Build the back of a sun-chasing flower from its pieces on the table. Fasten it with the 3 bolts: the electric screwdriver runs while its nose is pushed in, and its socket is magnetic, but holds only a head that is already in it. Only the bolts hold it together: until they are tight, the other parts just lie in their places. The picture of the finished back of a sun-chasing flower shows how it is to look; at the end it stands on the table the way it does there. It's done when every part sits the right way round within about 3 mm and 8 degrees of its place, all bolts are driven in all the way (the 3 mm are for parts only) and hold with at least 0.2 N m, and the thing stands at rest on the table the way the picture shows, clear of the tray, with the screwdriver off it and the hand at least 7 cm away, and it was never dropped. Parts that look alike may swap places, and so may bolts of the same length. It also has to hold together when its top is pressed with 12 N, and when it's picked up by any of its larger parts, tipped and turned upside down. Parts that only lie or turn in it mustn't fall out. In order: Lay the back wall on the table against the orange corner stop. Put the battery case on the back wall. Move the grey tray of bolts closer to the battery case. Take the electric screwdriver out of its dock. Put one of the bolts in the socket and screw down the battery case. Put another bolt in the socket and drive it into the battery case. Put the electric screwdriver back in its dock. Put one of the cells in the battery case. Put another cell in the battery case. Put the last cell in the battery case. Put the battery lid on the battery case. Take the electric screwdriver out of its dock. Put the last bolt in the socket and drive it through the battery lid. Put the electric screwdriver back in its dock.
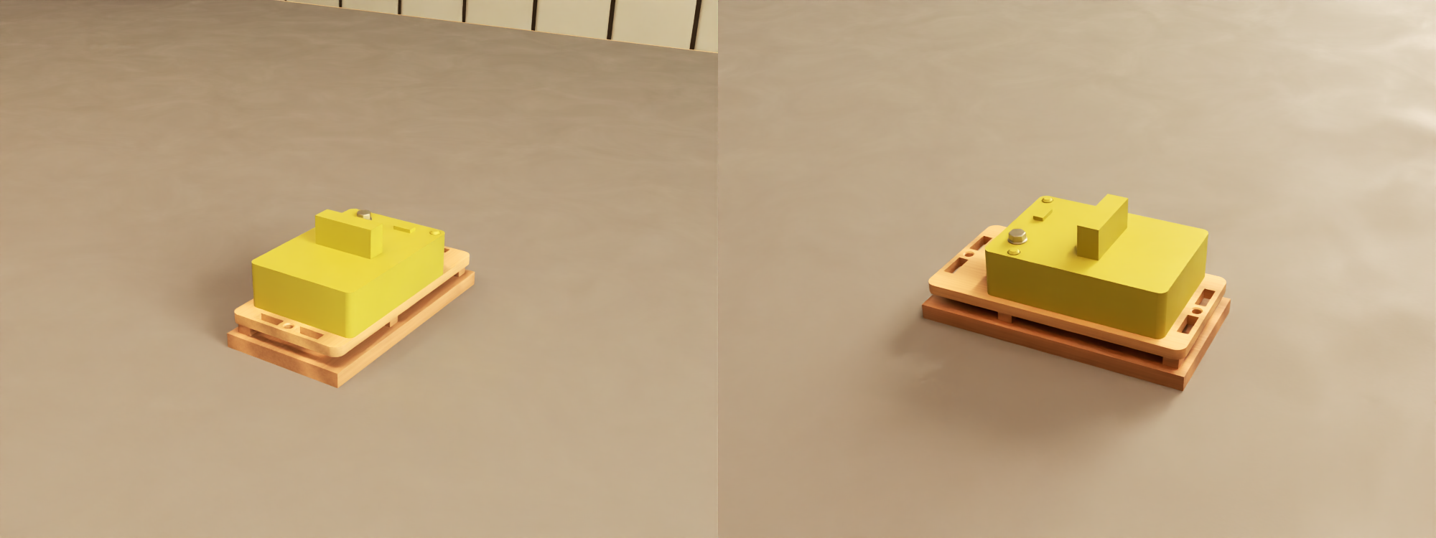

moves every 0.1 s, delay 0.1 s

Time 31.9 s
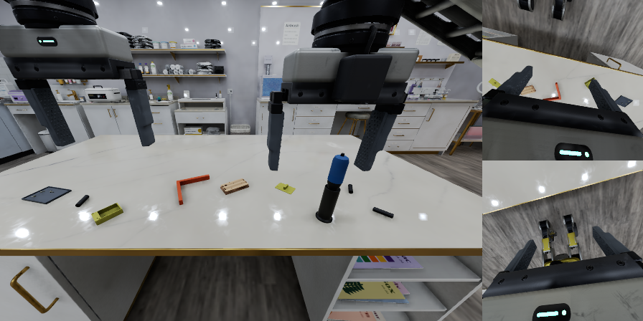C526 R526527299500600500600500500110e589505287 L451521306500600500400500500110e397499272 E500526

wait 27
E500505
E500526
E500554
E500577
E500580
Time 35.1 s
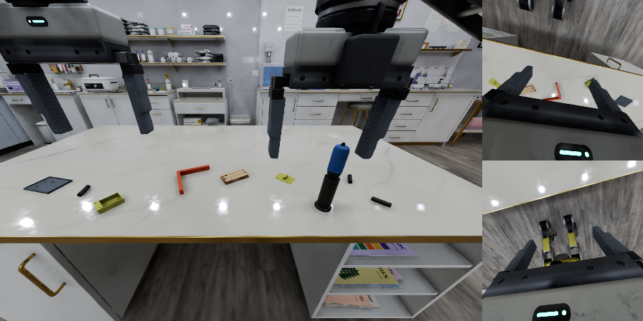C531 R526525299500600500600500500110e589503288 L451519307500600500400500500110e397497273 E500531

E500560
hold
hold
hold
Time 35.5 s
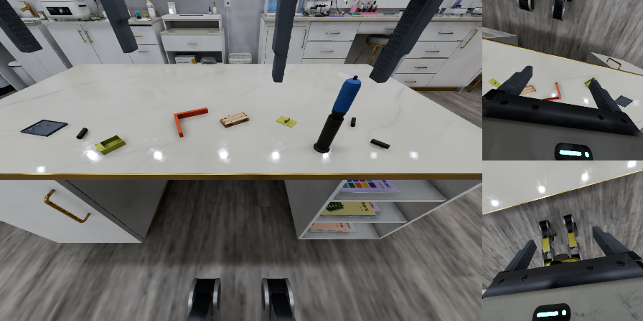C547 R526519302500600500600500500110e589497291 L451513309500600500400500500110e397491275 E500547

hold
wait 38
R500499500 L500499500
R500495500 L500495500
R500488500e500487500 L500488500e500487500
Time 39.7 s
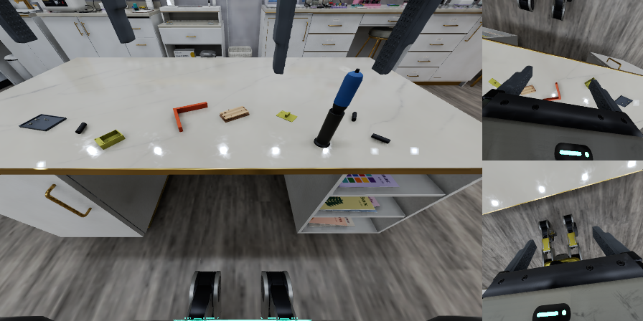C548 R526518302500600500600500500110e589497291 L451512309500600500400500500110e397491275 E500548

R500481500e501479500 L500480500e499478500
R500475500e501473501 L500475500e498473501
R500472500e501471501 L500472500e498471501
R500468500e501467502 L500469500e498467501
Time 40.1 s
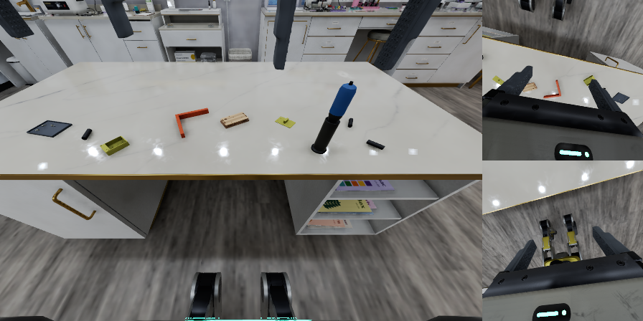C548 R526517302500600500600500500110e589497290 L451511309500600500400500500110e397491275 E500548

R500466500e502465503 L500467500e497464502
R500467500e502464504 L500467500e496463503
R500470500e504465506 L500469500e494464505
R500473500e505468507 L500473500e492467506
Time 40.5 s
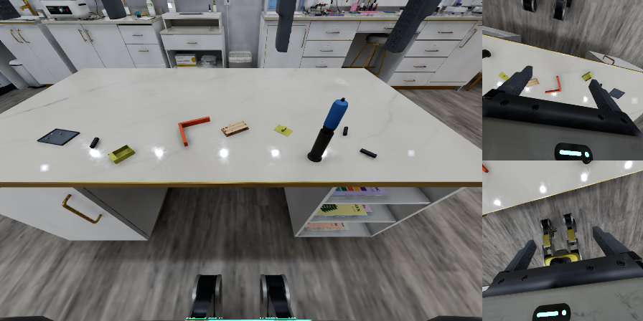C548 R526513302500600500600500500110e588494289 L451507309500600500400500500110e399488274 E500548

R500478500e505472509 L500478500e491472508
R500484500e505478509 L500484500e491477508
R500492500e505486509 L500491500e491485508
Re504493507 Le492492506
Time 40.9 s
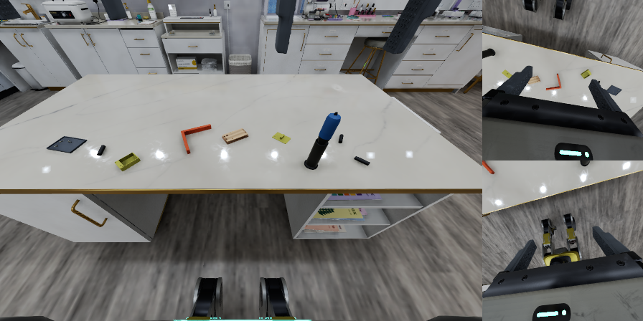C548 R526514302500600500600500500110e588494289 L451508309500600500400500500110e399489274 E500548

hold
L500501500
hold
hold
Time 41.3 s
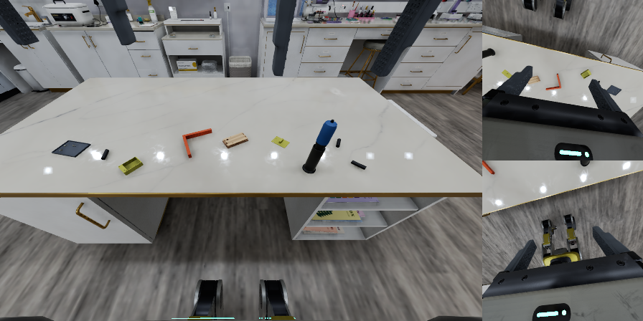C548 R526519302500600500600500500110e589497291 L451513309500600500400500500110e397491275 E500548

hold
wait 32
L500500501
L501501503502501499500
L502502507503501498500
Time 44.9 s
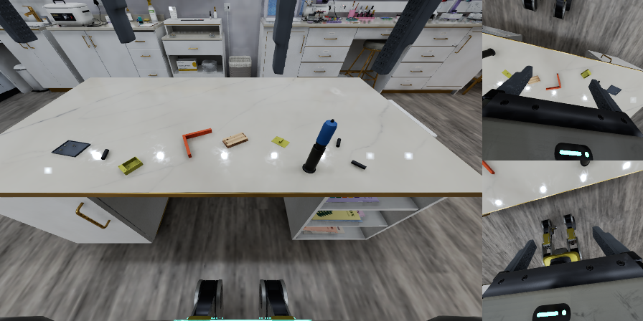C548 R526518302500600500600500500110e589497291 L451512309500600500400500500110e397491275 E500548

L503502510505502496500
L504503513507503495500
L505503516508504495500e496502497
L506502520510504494500
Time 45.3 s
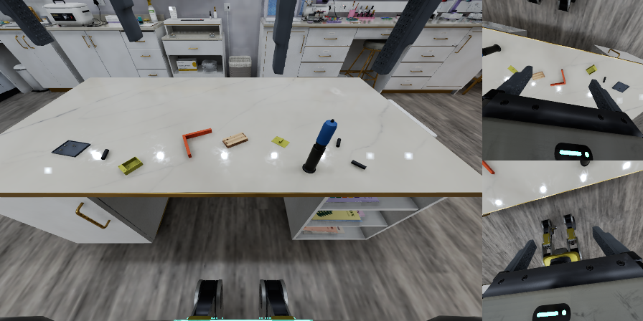C548 R526518302500600500600500500110e589497291 L452514313505600507400505503110e396493275 E500548

L507501524513505494500
L506501527515506494500e493506497
L506499529517507493500
L506496531519508493500e491507495
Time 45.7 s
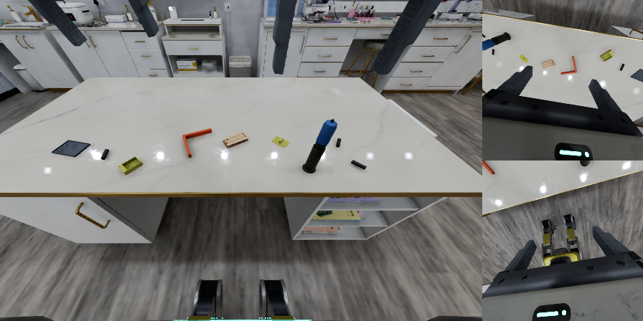C548 R526518302500600500600500500110e589497291 L455514323515596524401512512110e394494274 E500548

L505493534521509495500
L504489535524510496500e491508495
L504486535526511497500
L502481534528512498500e490509493
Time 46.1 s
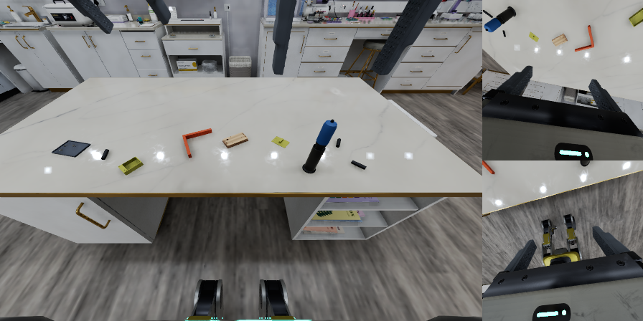C548 R526519302500600500600500500110e589497291 L457512337527583549405513530110e390498273 E500548

L501477532531513500500
L501473528533513502500e489511491
L501470524535513505500
L501465519537513507500e490511491
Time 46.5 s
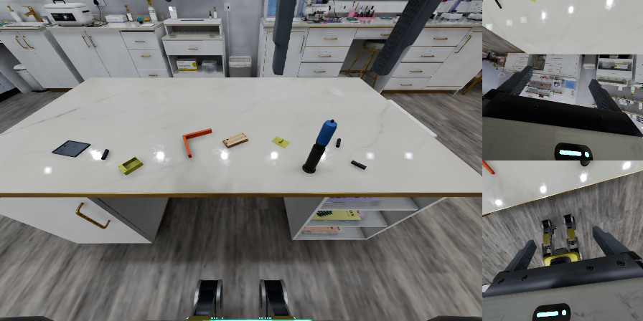C548 R526519302500600500600500500110e589497291 L458502351539555574413495549110e386502270 E500548

L501463512539513509500
L503461505541512512500
L506460497543512515500e492509492
L510459489546512519500
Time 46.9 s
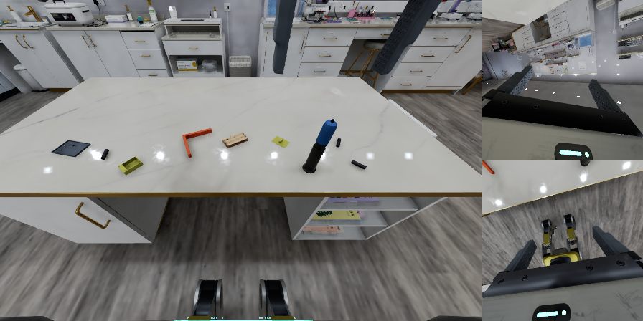C548 R526518302500600500600500500110e589497291 L459486357550515585427454550110e382507267 E500548

L514460480549511522500
L520466472552510525500
L527472463555510529500
L531481457557509531500
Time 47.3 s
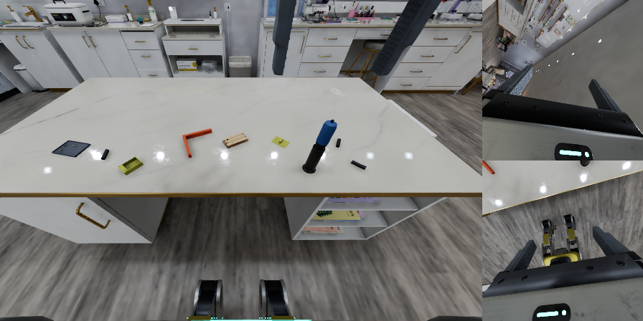C548 R526519302500600500600500500110e589497291 L465470349565475571456411509110e380511265 E500548

L534493453558509532500
L535508452557510532500
L533521453557511531500
L529533457555512530500
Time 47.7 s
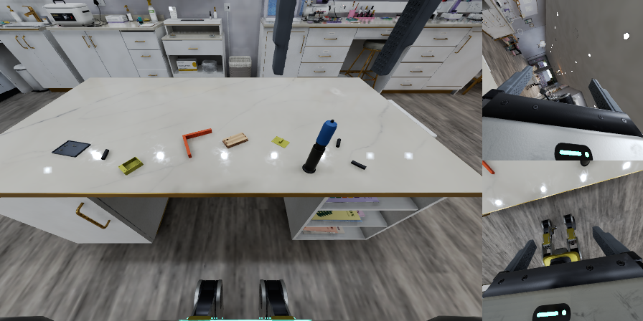C548 R526519302500600500600500500110e589497291 L479467330588467533495424436110e380510266 E500548

L523544462553513529500
L516552467551515529500
L507559474548517529500
L499561482545519529500
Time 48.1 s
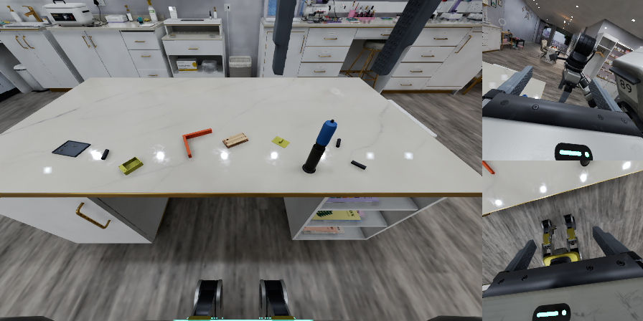C548 R526519302500600500600500500110e589497291 L489485313600497498498493400110e382510270 E500548

L491562489541520528500
L484560495538520528500
L477556500534520528500
L471551505530520527500
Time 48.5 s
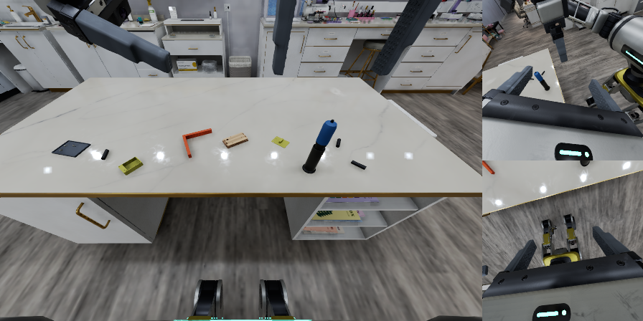C548 R526519302500600500600500500110e589497291 L486511307588544483462545419110e385510273 E500548

L468545509525520526500
L466539511521519526500e506500508
L465532512518518525500
L465525513516516523500
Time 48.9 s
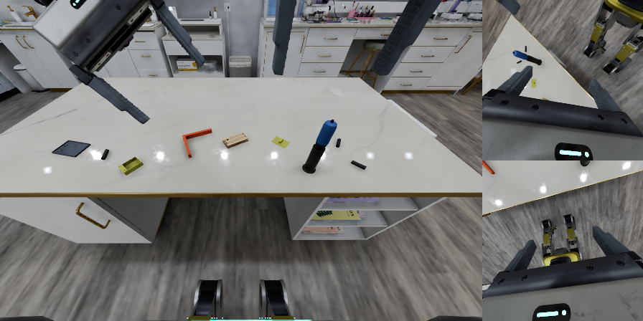C548 R526519302500600500600500500110e589497291 L473531311559580486424548456110e387509275 E500548

L466519513513515521500
L468515512510513520500e504501505
L471511511508511518500
L474507509506509516500
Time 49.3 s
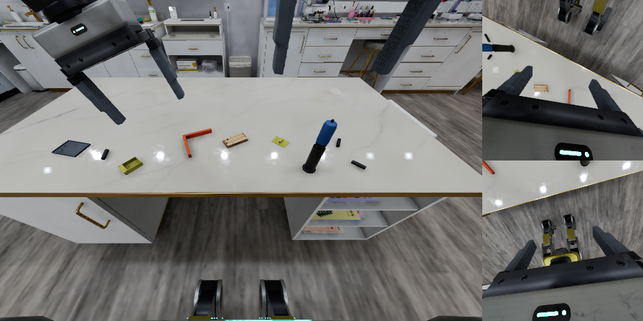C548 R526518302500600500600500500110e589497291 L458539316528596493405527483110e388508277 E500548

L477504508505508514500
L481503506503506512500e502501504
L485502505502504509500
L490501504502503506500
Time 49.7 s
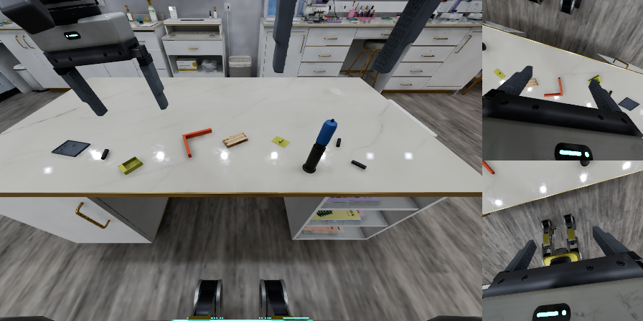C548 R526518302500600500600500500110e589497291 L448542320507600499400507497110e389508279 E500548

L494500502501502504500
L497500501
hold
L500500500500500500500
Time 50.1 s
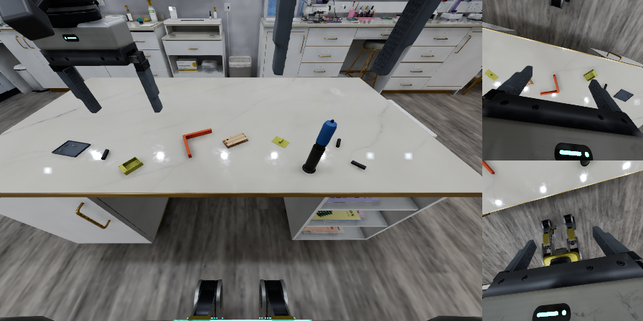C548 R526519302500600500600500500110e589497291 L445542321500600500400500500110e389509279 E500548

hold
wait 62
L499500499 B500500504
R497500501500499500500 L496500498500499500500 B500500513
R492500503500497500500 L490500495500497500500 B500500526
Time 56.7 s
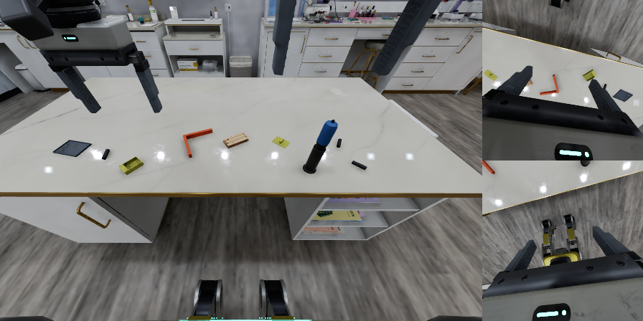C548 R525519302500600500600500500110e589497290 L444542320500600500400500500110e390509279 E500548

R487500504500496500500 L485500491500496500500 B500500538
R484500504500495500500 L482500489500495500500 B500500549
R485500503500495500500 L483500489500495500500 B500500558
R487500503500495500500 L484500490500495500500 B500500565
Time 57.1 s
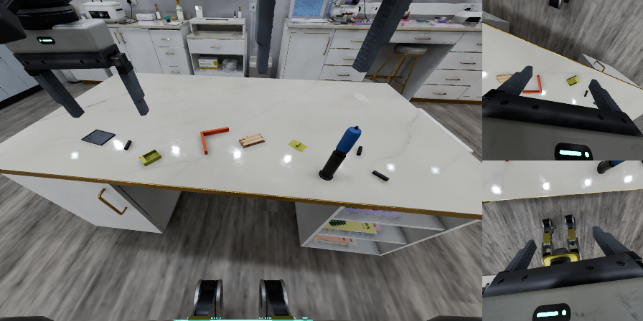C548 R520519304500600500600500506110e586497291 L438542317500600500400500493110e387510277 E500548

R488500502500496500500 L487500491500496500500 B500500571
R490500501500497500500 L489500492500497500500 B500500575
R493500501501498500500 L492500494500498500500 B500500578
R495500501501498500500 L495500496 B500500578
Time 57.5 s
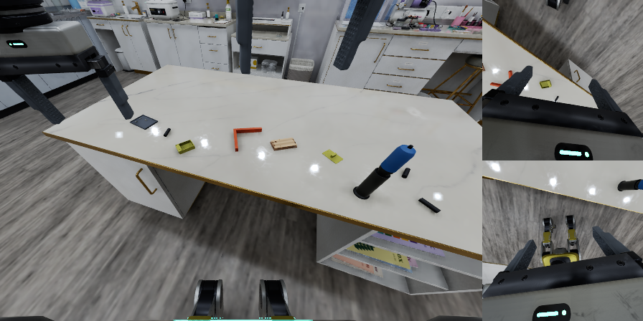C548 R515519304500600500599500512110e582496292 L433542313501600500401501488110e383512273 E500548

L498500498500499500500 B500500576
R501500500500500500500 L501500500 B500500571
R504500500500501500500 L504500503500501500500 B500500565
R507500499500502500500 L507500505500502501500 B500500558
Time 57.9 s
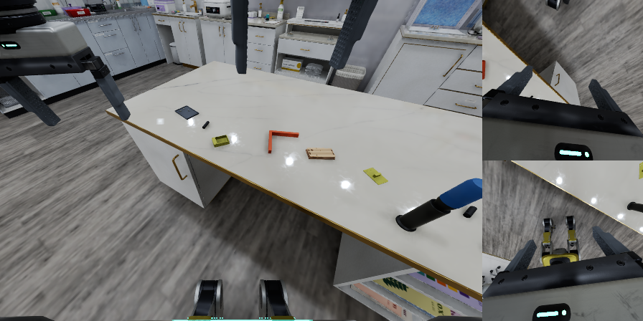C548 R515519305500600500599500513110e581496293 L432542313501600501401501487110e382513271 E500548

R509500498500503500500 L509500507500503501500 B500500549
R511500498500504500500 L512500508500504500500 B500500538
R513500497500505500500 L515500510500505500500 B500500526
R515500496500505500500 L517500511500505500500 B500500514
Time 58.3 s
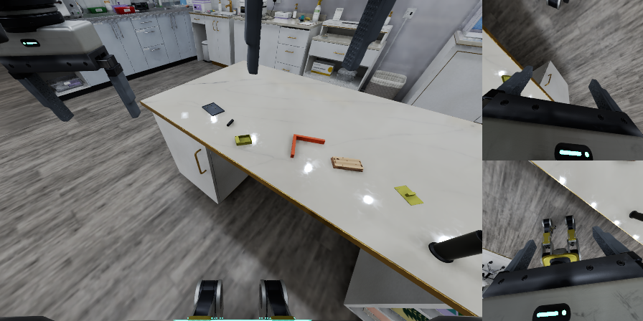C548 R519519304500600500600500508110e583496293 L437542316500600501400500492110e384512273 E500548

R515500496500505500500 L518500511500505500500 B504500504
R514500496500504500500 L517499510500504500500 B515500500
R510500499500503500500 L512500508500503500500 B530500499
R505501502499502500500 L506502506499502500500 B544500500
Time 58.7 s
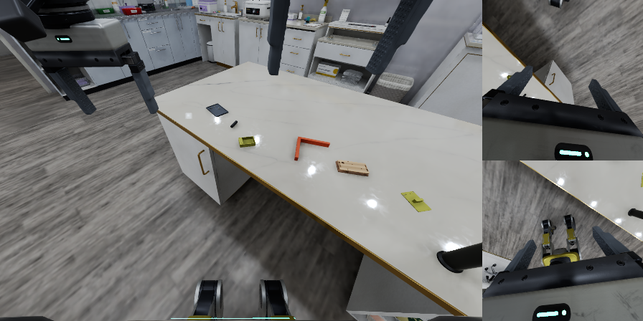C548 R525519302500600501600500501110e587497291 L444542320500600501400500499110e388510277 E500548

B553500500
R500500501 L501501501 B557500500
B554500500
B545500500
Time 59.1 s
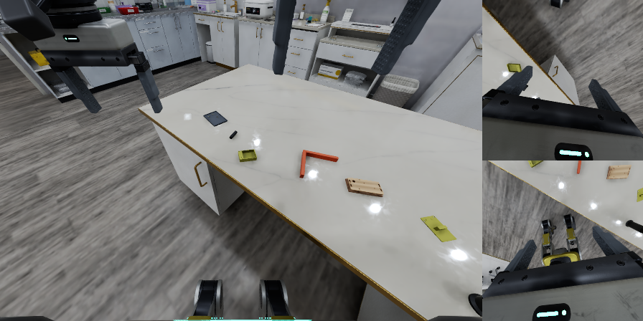C548 R526519302500600500600500500110e589498288 L445543321500600500400500500110e390510276 E500548

L499499499 B532500500
R500499497 B517500500
L500499498501500500500 B504500497
R503499497501501500500e504498496 L503499500501501500500 B499500488
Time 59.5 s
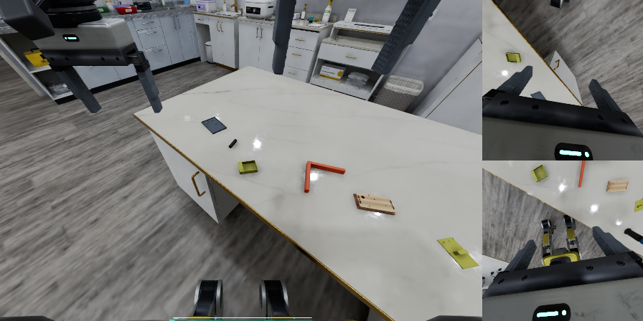C548 R526519302500600500600500500110e588497291 L445543321500600499400500500110e390510279 E500548

R508500496501503500500 L509499504501503500500 B498500476
R513501497500504501500 L516500509500504500500e512494510 B500500463
R515501496499505501500e514500491 L519501510500505500500 B500500452
R515500494500505500500 L519500508500506500500 B501500442
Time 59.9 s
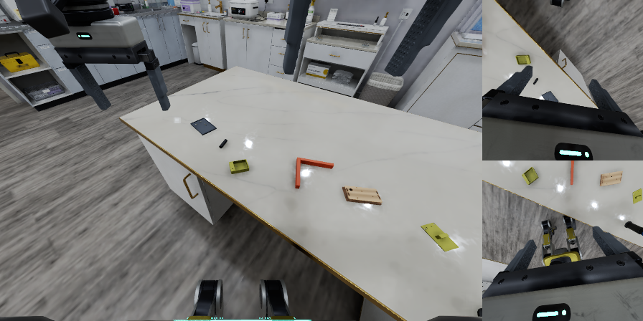C548 R529518301500600500600501496110e590497291 L449542323500600500400500504110e391508280 E500548

R513499494500505500500 L517500507500505500500 B501500435
R511499495500504500500 L515500507500504500500 B501500429
R509500497500503500500e508498493 L513500506500503500500 B500500425
R507500496500503500500 L510499503500502500500 B500500422
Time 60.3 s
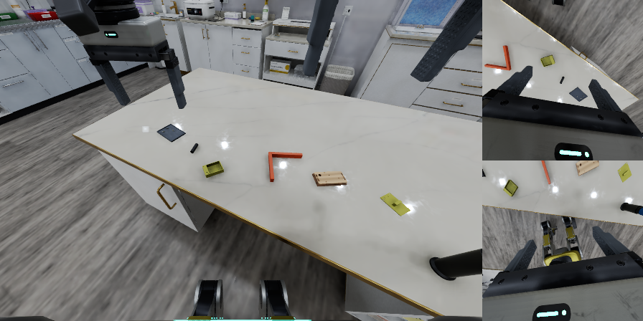C548 R535518299499600500599501489110e595498288 L456542326500600500401500511110e396507284 E500548

R505500497 L507500502500502500500 B500500422
B500500424
R499500501 L499500500501500500500 B500500429
R496500501500499499500 L495499497501499500500 B500500435
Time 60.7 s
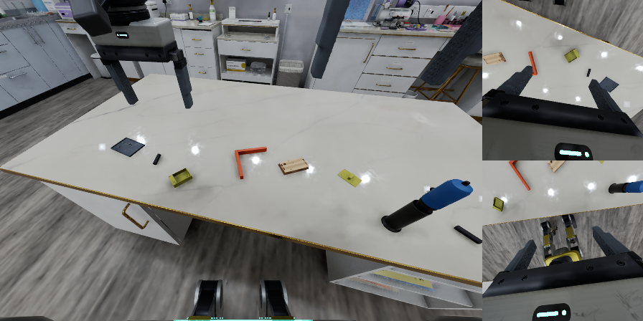C548 R536519298499600500599501487110e597498287 L459543327500600500401500514110e399507286 E500548

R494500502500498499500 L492499496500498500500 B500500442
R492500504500497500500 L489500496500497500500 B500500452
R490500505500496500500 L486500495500496500500 B500500463
R487500505500495500500 L483500493500495500500 B500500475
